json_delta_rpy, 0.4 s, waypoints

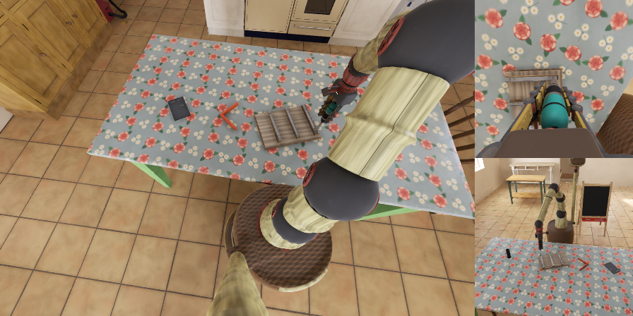R 397 -383 926, 0 0 -100, -100 9 0, 34. Base. Camera 30 169 1623, 39 -13 -91, -31 -95 0

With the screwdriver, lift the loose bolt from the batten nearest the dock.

{"arm": {"position": {"x": -0.6, "y": 0.7, "z": -4.2}, "rotation": {"roll": 0.0, "pitch": -0.3, "yaw": -0.1}, "grip": 0.00}, "base": {"forward": -0.1, "left": -0.1, "turn_left": 0.0}}
